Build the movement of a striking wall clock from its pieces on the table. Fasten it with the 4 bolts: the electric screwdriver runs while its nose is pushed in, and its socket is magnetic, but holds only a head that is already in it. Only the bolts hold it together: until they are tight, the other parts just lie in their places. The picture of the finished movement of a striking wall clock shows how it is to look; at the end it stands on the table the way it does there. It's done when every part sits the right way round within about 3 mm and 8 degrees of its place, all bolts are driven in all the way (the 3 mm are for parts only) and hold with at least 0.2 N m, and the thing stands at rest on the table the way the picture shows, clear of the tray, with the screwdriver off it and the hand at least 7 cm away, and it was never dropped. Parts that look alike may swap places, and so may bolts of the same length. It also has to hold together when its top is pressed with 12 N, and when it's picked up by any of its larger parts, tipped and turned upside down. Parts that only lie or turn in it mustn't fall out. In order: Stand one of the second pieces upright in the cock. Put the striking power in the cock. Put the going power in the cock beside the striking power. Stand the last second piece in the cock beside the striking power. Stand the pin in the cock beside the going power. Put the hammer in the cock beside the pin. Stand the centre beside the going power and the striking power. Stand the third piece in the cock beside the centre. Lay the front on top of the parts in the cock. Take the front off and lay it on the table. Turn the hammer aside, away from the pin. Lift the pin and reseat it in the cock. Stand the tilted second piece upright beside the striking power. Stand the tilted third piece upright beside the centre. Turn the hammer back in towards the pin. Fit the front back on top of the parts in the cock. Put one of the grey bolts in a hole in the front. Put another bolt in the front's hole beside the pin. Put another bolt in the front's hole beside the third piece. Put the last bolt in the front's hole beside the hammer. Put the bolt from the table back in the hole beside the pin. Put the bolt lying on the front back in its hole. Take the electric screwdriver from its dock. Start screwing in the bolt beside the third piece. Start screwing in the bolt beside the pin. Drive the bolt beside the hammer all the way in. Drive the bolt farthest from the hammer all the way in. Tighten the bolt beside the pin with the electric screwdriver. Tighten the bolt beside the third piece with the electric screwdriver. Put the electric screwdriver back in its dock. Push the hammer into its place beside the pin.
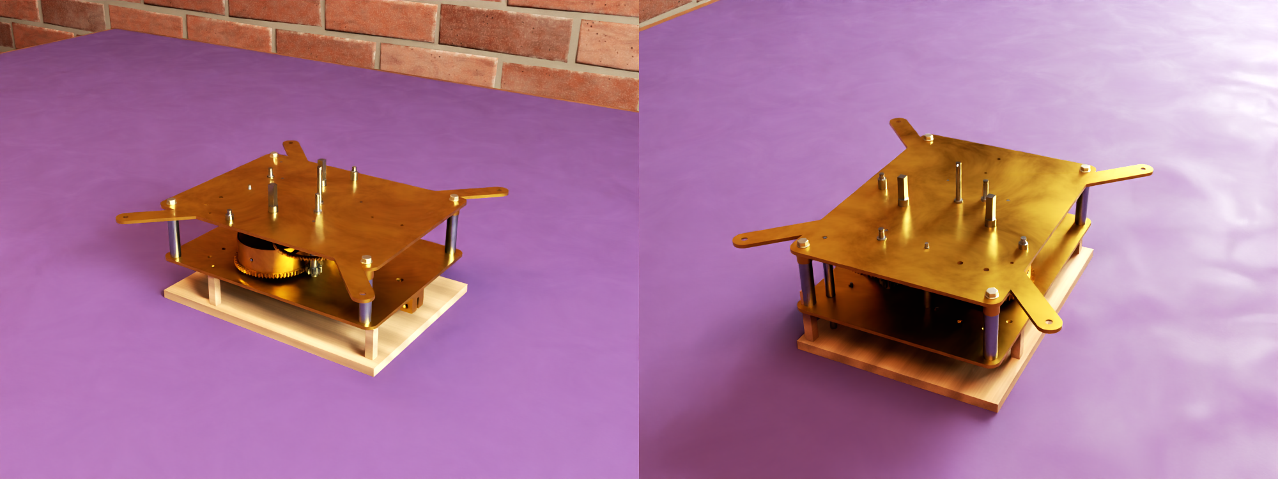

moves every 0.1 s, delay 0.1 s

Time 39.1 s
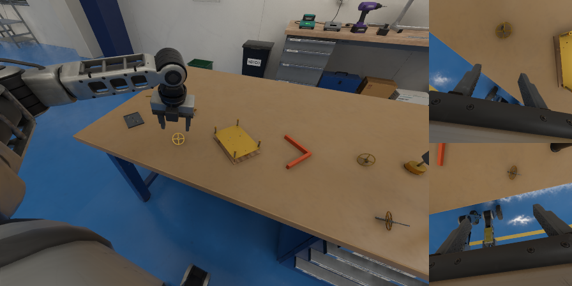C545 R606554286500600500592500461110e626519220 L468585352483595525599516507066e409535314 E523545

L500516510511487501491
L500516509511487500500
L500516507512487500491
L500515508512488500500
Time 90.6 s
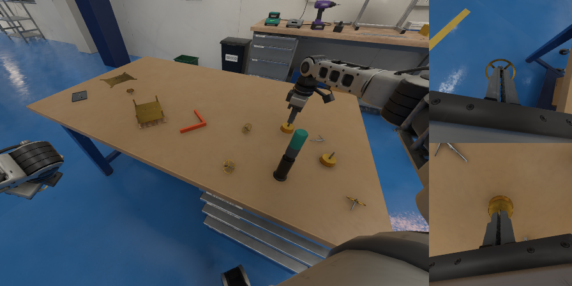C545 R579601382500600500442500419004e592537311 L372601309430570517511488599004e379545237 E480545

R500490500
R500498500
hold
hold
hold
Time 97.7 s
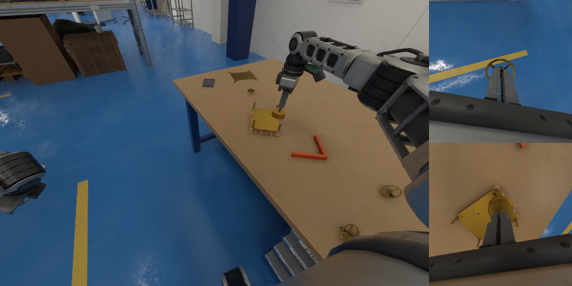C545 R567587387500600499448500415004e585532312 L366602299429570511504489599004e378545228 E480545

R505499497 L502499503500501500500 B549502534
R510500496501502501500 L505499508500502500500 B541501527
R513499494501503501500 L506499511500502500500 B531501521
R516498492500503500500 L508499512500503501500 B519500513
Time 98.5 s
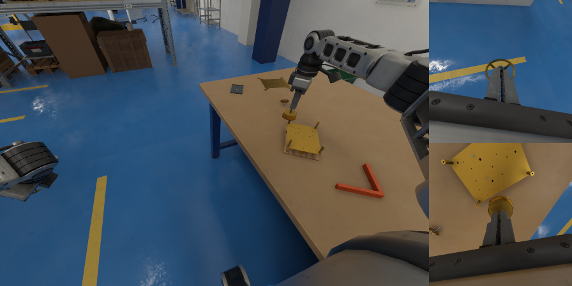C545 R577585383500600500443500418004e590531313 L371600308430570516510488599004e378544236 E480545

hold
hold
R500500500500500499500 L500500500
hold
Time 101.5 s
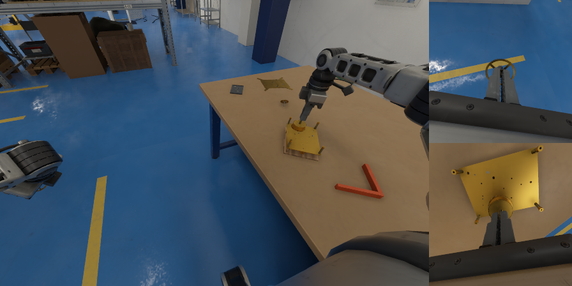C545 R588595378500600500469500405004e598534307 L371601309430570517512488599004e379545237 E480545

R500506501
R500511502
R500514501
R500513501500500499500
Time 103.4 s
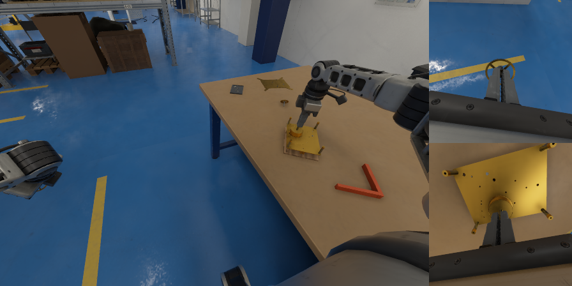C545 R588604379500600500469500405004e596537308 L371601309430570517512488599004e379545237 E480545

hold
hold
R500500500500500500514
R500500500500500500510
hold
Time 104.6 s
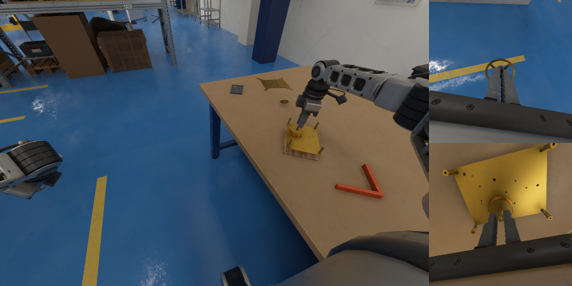C545 R588603379500600500470500405014e597537308 L371601309430570517512488599004e379545237 E480545

R501477498
R501474499
R501473500
R500480500
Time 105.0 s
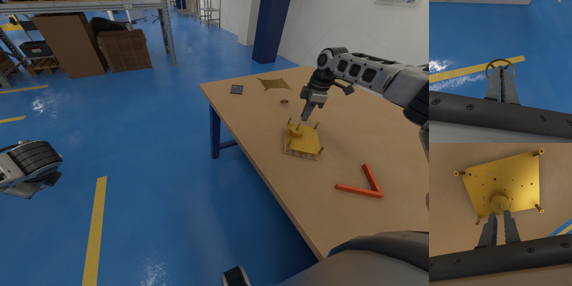C545 R589593378500600500470500405014e598534307 L371601309430570517512488599004e379545237 E480545

hold
R500499500
Re500496500
hold
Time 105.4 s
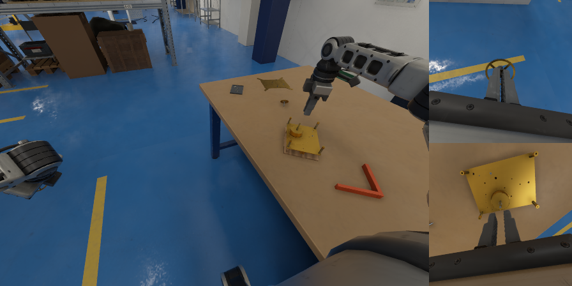C545 R589588378500600500470500405014e599532307 L371601309430570517512488599004e379545237 E480545

hold
hold
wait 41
B501500500
R502500500500501500500 L501500501 B507500497
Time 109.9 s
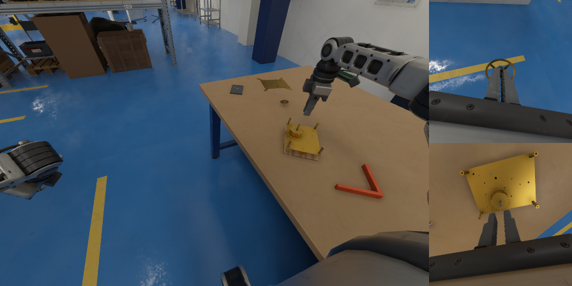C545 R589588378500600500470500405014e599531307 L371601309430570517512488599004e379545237 E480545

R505500498 L503500504500501500500 B517500491
R509501496500502500500 L505501509500502500500 B529500486
R511502495500502500500 L506501511500502500500 B540499481
R511501494500502500500 L507500511500502500500 B549499477
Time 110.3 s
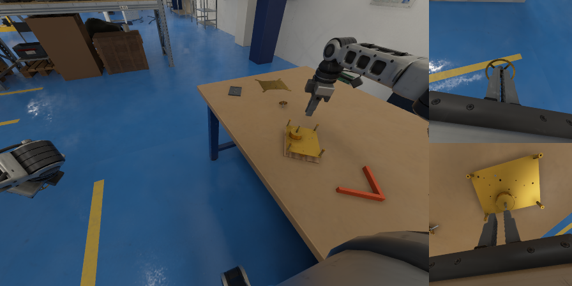C545 R591588377500600500468500405014e600531306 L373601311430569518513488598004e380545239 E480545

R511501494499502500500 L507500510500502500500 B556499473
R509500494499502500500 L505500508 B561498470
R507500496 L504501507500502500500 B564498469
R506501497500501500500 L504500505 B565498469
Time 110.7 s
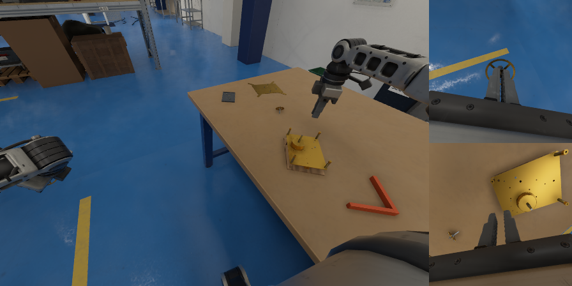C545 R595588374500600500465500406014e603531303 L375601315431570520515488598004e381546242 E480545

L501500502 B564498469
B561498470
R498500501 L499499499 B555499473
R496499503500499500500 L498499496500499500500 B547499477
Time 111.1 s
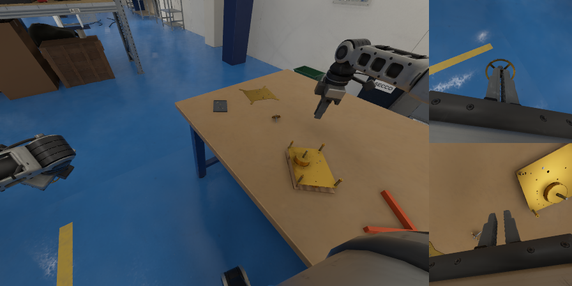C545 R597589373500600500464500407014e604531302 L376601316431570521517488598004e382546242 E480545

R493499504 L496499493 B538499481
R492499505500498500500 L495500491500498500500 B529499486
R490500505500498500500 L494500490500498500500 B518500492
R488499506501498500500 L494500490500498500500 B507500496
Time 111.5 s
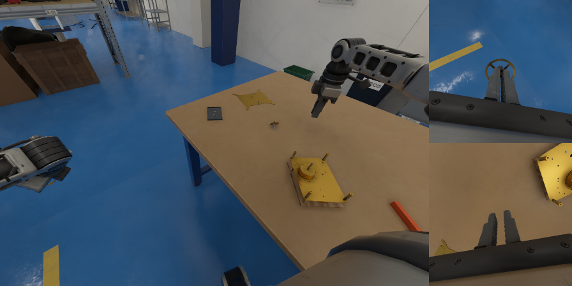C545 R594589375500600499466500406014e602531304 L375601313431570519515488598004e381546240 E480545

R490499504501498500500 L494499491 B500500494
R498499500 L499498497 B499500486
R510500495500502501500 L506499508500501500500 B500500476
R518501491500504501500 L511500515500503500500 B501500467
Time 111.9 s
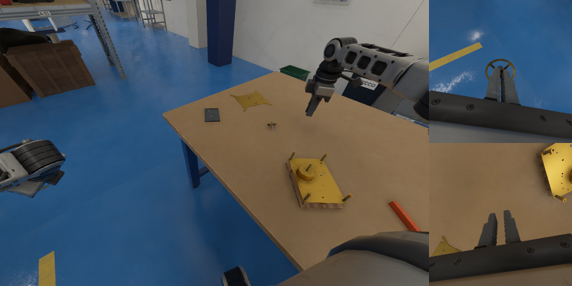C545 R591588377500600500469500405014e600532306 L373601311431570518513488598004e380545238 E480545

R522501488500504500500 L514500518500504500500 B501500458
R522500487500504500500 L514499518500504500500 B502500450
R520500487500504500500 L513499517500504501500e507499515 B502500442
R519500488500503500500 L512500515500504501500 B501500436
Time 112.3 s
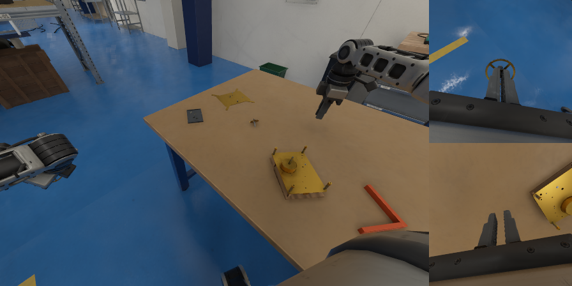C545 R599588372500600500463500407014e606532301 L378601318432570521518488598004e383547244 E480545

R517500489499503500500 L512500513500503500500 B501500431
R514500490499503500500 L511499511500503499500 B501500427
R512500492500502500500 L509500510 B502500423
R510500493500502500500 L507500508501502500500 B502500420
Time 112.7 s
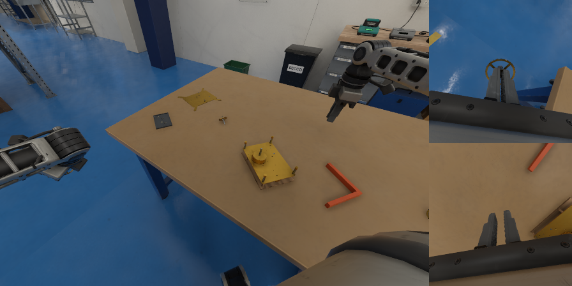C545 R606588367500600500458500409014e610531296 L383601324433570524523488597004e385546249 E480545

R508500494 L506500506 B502500419
R504500496 L503500503500501500500 B501500420
R501500499 B501500422
R498500501 L499500498 B501500424
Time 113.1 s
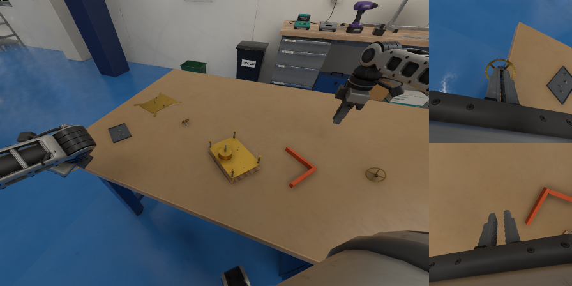C545 R610588365500600500457500410014e612531293 L385601326433570526525488596004e387547251 E480545

R496500503 L497500497 B501500427
R494500505500499500500 L496500495500499500500 B502500432
R492500506500498500500 L494500493500498500500 B502500438
R488500508500498500500 L491500491500497500500 B501500444
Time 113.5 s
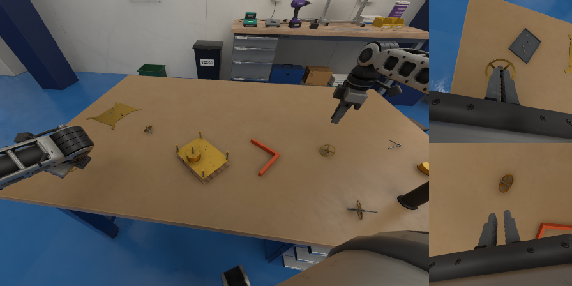C545 R608588366500600500457500410014e611531294 L384600325433570526524488596004e386547250 E480545

R486499510500497500500 L490500488500497500500 B500500452
R484499511500497500500e491497511 L489500486500497500500 B501500460
R481500512500497500500 L487501485500497500500e493496489 B501500469
R480500513500496500500 L487501484500496500500 B501500478
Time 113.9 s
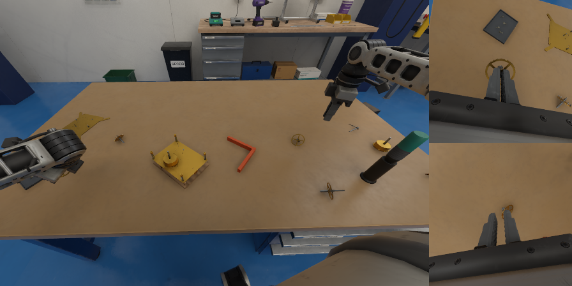C545 R602588370500600500461500408014e607531299 L380600320432570523520488597004e384547246 E480545

R479500513500496500500 L487500483500496500500 B500500487
R478500513500496500500 L486500482500496500500
R479500511500496500500 L487500483500496500500
R484500508500497499500 L491500487500497500500
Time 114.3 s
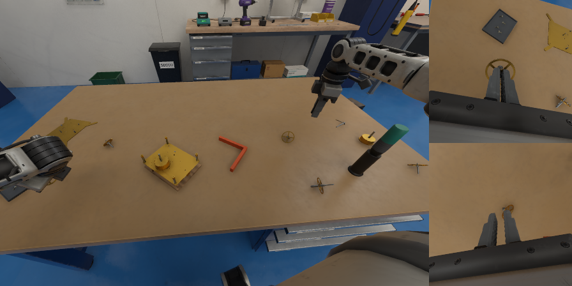C545 R593588376499600500467499406014e601531305 L374601313431569519514488598004e381545240 E480545

R492500505 L495500493
R496500502 L498500497
hold
hold
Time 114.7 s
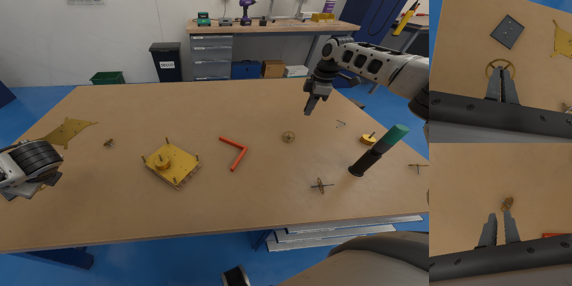C545 R589588378500600499469500405014e598531307 L372601309430570517512488599004e379545237 E480545

hold
L500499500
hold
R500500500 L500500500
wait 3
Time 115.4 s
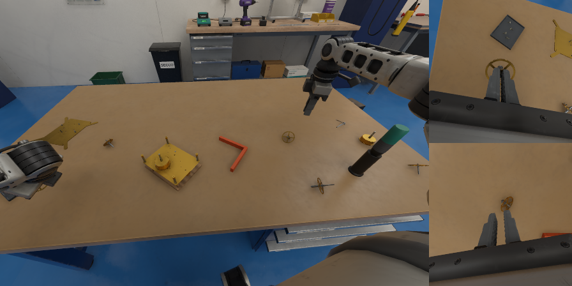C545 R589588378500600500469500405014e598531307 L372601309430569517512488599004e379545237 E480545

L507499501497502499500
L518497504493507497500
L527494506490510495500
L531492507488511494500
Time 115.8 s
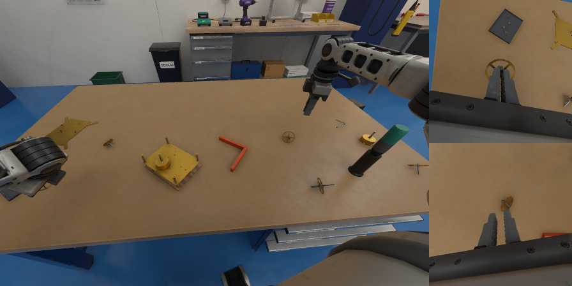C545 R589588378500600500469500405014e598531307 L377600310433573517518494598004e380545238 E480545

L532492508488512494500
L531492508488513495500
L531493507488513495500e507493517
L532494508489513494500
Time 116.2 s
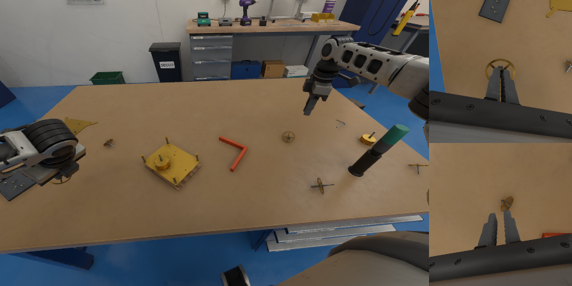C545 R589588378500600500469500405014e598531307 L391596314443581514536510593004e382543245 E480545

L533495508490513493500
L533495508490513493500
L531495509491514494500
L531496509491514494500
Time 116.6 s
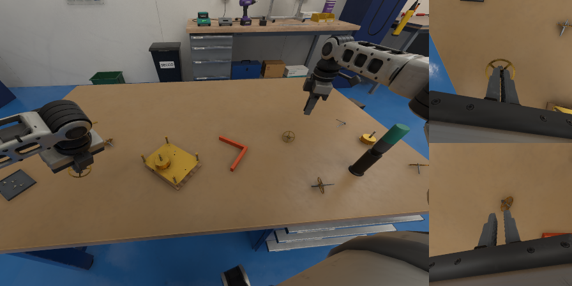C545 R588588378500600500469500405014e598531307 L405594317454588511555519581004e386541252 E480545

L531497508491514493500e512495516
L531497507492514493500
L531498508493515493500
L532500509493515493500
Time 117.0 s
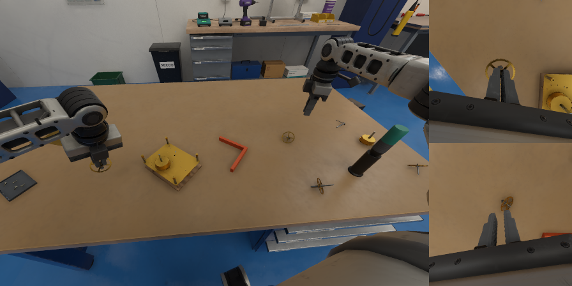C545 R589588378500600500469500405014e598531307 L418593321465593509574522564004e391540259 E480545

L533501510493515493500
L533503509494515493500
L532506508495515493500
L531507508495516493500
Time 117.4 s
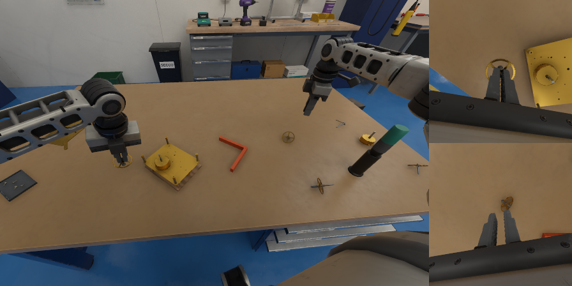C545 R588588378500600500469500405014e598531307 L433594325477597506588519543004e398541266 E480545

L531506508495516493500
L532504509496515492500e516501512
L532504508497515492500
L532504508497516492500
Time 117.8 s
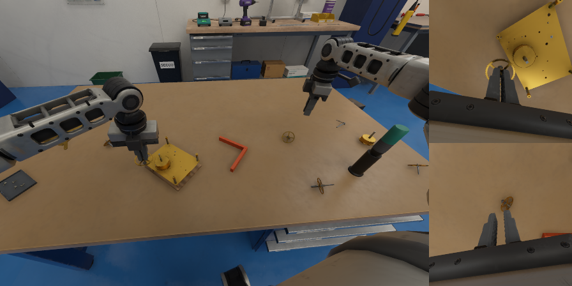C545 R588588378500600500469500405014e598531307 L447596328489599503597510520004e405543271 E480545

L531505508497516492500
L528505508498514493500
L520504506499510495500
L509501503
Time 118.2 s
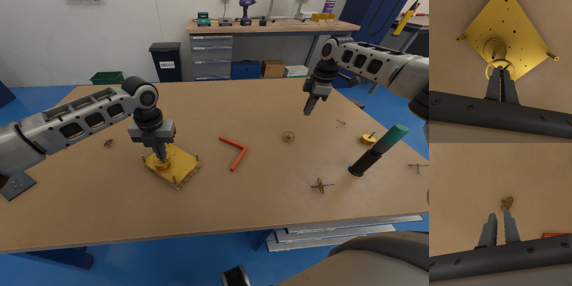C545 R588588378500600500469500405014e598531307 L459598332500600500600500498004e413544276 E480545

L502500501500501499500
hold
hold
hold
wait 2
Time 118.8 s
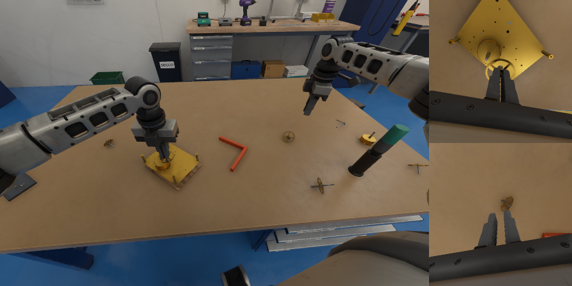C545 R589588378500600500469500405014e598531307 L461598332502600500600498495004e414545276 E480545

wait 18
L500502500
L501508501500501501500
L502514501
L501517500
